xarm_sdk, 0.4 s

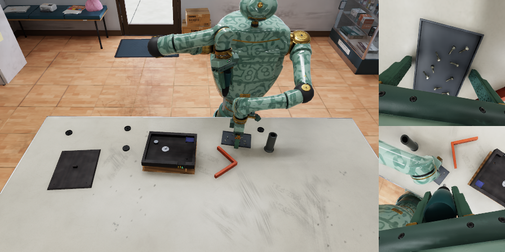R 423 -154 333, 19 16 -97, 64 -77 0, 37. L 437 -74 13, 0 0 -100, 98 -18 0, 110. Base. Camera 1410 -311 991, -74 0 -68, 0 100 0
right.set_servo_cartesian([422.8, -154.1, 333.1, -179.8, -14.6, 39.7])
right.set_gripper_position(289)
left.set_servo_cartesian([437.2, -73.5, 12.7, 180.0, -0.2, 79.4])
left.set_gripper_position(848)
base.move(0.0, 0.0, 0.0)

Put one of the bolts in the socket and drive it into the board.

right.set_servo_cartesian([457.4, -161.7, 334.1, -179.7, -14.6, 35.9])
right.set_gripper_position(1)
left.set_servo_cartesian([437.4, -63.2, 43.7, 179.9, -0.2, 75.7])
left.set_gripper_position(817)
